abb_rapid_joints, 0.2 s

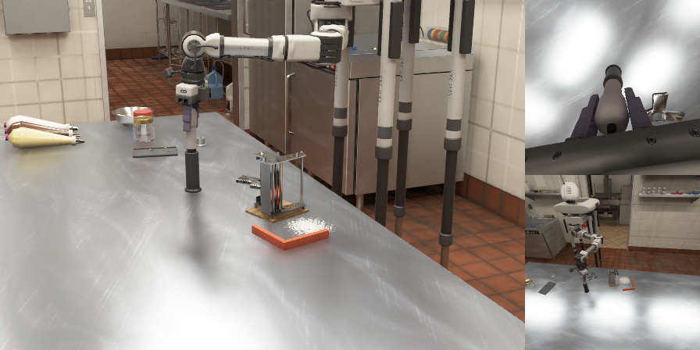R joints -67 90 87 83 88 89 -156, 784 239 189, 6 -6 -100, -64 -77 1, 35. Torso joints 668. Base. Camera 1283 2102 648, -34 -89 -30, -93 36 -1
MoveAbsJ [-66.8,90.1,86.7,82.7,87.9,88.8,-155.9], vmax, fine, tool0;
g_MoveTo 35.0;
Set_torso [667.8];
Set_base [0.0,0.0,0.0];

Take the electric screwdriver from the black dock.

MoveAbsJ [-66.8,91.0,86.0,82.6,87.1,89.6,-155.9], vmax, fine, tool0;
g_MoveTo 0.3;
Set_base [0.0,0.1,0.0];
